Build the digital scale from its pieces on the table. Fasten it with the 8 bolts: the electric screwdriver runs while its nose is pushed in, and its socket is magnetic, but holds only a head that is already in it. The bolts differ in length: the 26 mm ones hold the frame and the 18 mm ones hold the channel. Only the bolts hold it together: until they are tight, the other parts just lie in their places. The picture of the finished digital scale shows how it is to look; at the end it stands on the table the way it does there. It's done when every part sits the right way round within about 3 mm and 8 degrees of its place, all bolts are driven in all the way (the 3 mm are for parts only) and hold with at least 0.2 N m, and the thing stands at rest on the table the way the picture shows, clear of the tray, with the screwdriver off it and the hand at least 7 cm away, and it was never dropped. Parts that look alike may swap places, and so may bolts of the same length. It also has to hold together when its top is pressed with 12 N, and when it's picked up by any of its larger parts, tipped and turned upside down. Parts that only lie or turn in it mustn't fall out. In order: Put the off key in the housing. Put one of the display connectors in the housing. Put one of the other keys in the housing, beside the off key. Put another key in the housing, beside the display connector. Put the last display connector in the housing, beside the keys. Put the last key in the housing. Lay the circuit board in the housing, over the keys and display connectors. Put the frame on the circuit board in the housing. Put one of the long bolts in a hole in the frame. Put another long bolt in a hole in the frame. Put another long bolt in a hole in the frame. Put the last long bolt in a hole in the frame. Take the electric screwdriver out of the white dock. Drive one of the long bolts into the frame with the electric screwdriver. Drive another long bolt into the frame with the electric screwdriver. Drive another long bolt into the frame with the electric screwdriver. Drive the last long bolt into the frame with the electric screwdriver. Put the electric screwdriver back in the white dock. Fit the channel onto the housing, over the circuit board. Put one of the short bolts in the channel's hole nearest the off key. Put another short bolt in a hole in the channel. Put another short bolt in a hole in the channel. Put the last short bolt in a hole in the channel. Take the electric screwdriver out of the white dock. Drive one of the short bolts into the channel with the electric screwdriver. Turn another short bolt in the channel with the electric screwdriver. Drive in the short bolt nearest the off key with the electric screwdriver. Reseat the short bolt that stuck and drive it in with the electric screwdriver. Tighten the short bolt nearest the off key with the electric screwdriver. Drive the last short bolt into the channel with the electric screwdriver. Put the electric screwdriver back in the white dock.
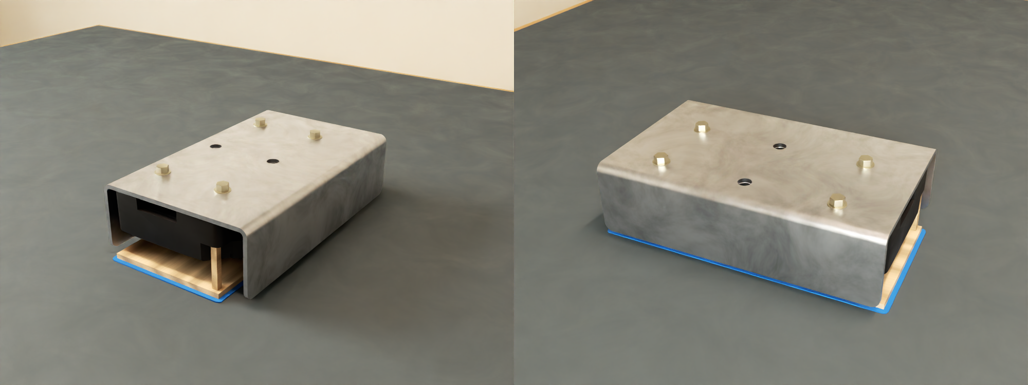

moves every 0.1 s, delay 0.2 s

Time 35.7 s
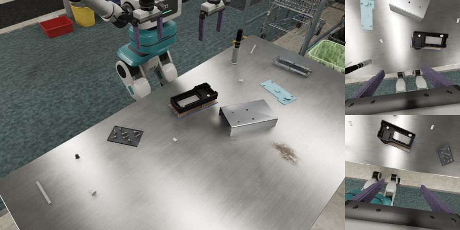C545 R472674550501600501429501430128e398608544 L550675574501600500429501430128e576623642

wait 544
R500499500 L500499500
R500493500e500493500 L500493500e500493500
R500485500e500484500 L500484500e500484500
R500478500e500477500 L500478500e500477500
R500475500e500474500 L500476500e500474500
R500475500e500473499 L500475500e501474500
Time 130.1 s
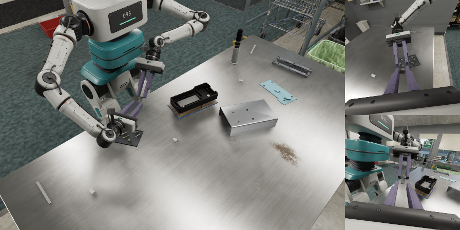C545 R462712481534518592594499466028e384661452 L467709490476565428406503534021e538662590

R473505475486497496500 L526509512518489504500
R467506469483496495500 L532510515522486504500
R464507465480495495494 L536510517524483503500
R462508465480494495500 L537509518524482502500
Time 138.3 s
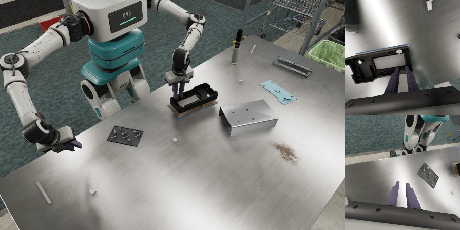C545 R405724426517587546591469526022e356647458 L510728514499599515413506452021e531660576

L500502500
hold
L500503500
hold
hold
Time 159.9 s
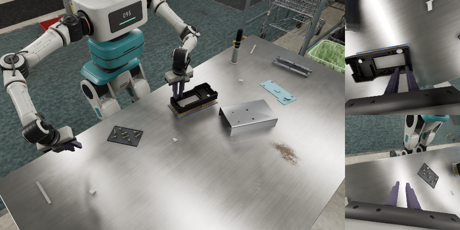C545 R405724426517587546591469526022e356647458 L510727514499599513413506452021e525677576

L500499500493501501500
L500499500494501500500
L500500500496501500500
hold
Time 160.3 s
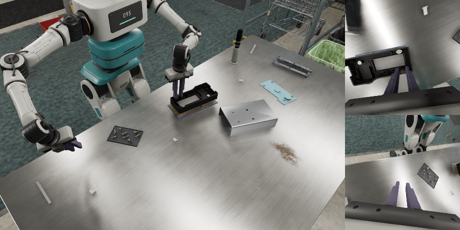C545 R405724426517587546591469526022e356647458 L510727514499600503412501453021e527679582

hold
hold
hold
Le495508499
hold
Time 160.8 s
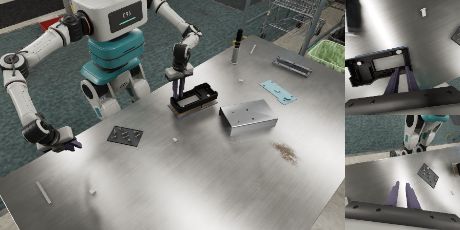C545 R405724426517587546591469526022e356647458 L510727513499600502412500453021e527679583

hold
hold
hold
hold
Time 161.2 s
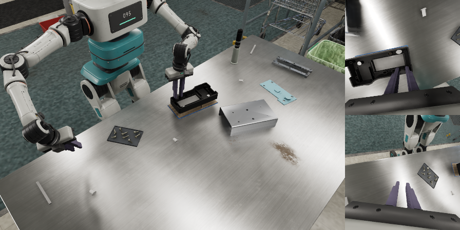C545 R405724426517587545591469526022e356647458 L510727513499600502412500453021e526681582

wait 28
L500501500499500500500
L500501500498500500500
L500501500
L500502500
hold
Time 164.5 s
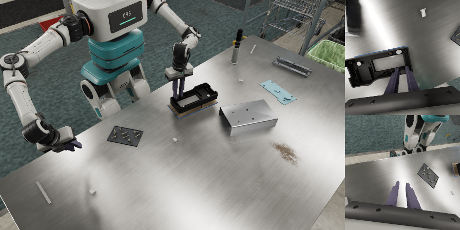C545 R405724426517587545591469526022e356647458 L510728513499600500412499453021e526682583

L500502500
hold
L500501500
L500501500
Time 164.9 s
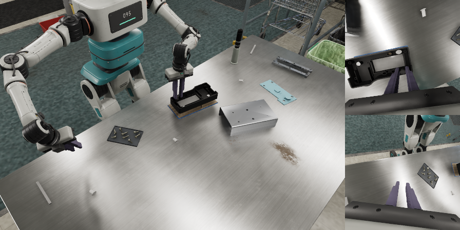C545 R405724426517587545591469526022e356647458 L510729513499600500412499453021e526682584

hold
hold
hold
Le495507500
hold
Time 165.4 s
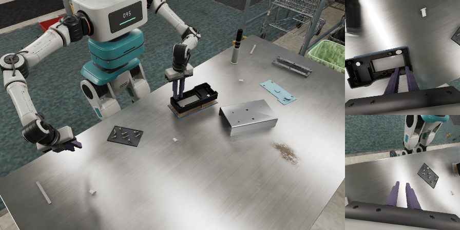C545 R405724426517587545591469526022e356647458 L510729513499600500412499453021e526682584

L500500500500500499500
hold
hold
hold
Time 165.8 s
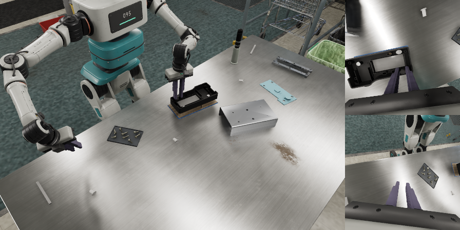C545 R405724426517587545591469526022e356647458 L510729513500600500412500453021e525684583

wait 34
R498501498499500500500 L500501500
R494503494497498501500 L500505500e502499502
R486505487494496501500 L500507500
R479507479490493500500 L500507500499500500500e504497504
R471510472487491501500 L499506500
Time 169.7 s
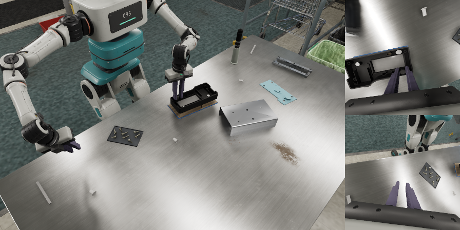C545 R402725423515590542591471531022e355647458 L510731513500600500412500453021e525684584

R465512466484489502500 L499504499e504495501
R462513462483488502500
R462513461483488503500 L501501500e505493501
R465512464484488503500 L501501501
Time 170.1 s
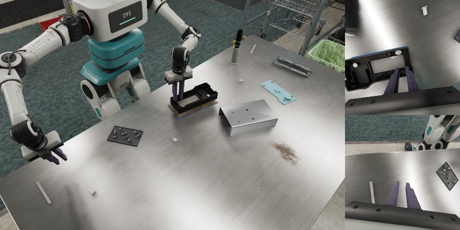C545 R387730408508597523584482550022e352647459 L509732513500600499412499453021e527682585

R469510469486489503500
R475508476489492503500 L500501500
R483505483492495503500 L501500499
R491502490496497502500 L501500499500500500514
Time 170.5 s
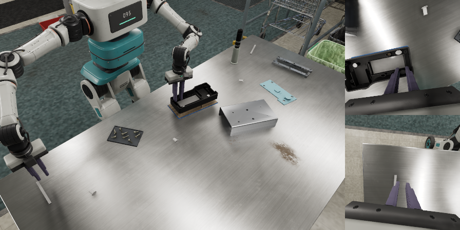C545 R373735395502600503576497565022e350647461 L510733513500600499412499453021e528681585

R497501496 L500501500500500500506
R500500499499500500500
hold
L500498500
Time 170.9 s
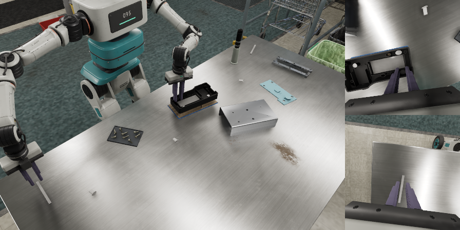C545 R371735392500600499574501568022e349647461 L510733513499600499412499453035e528681585

L500495500e504493500
L500489500e508486499
L500482501e510481498
L500476501e510477498
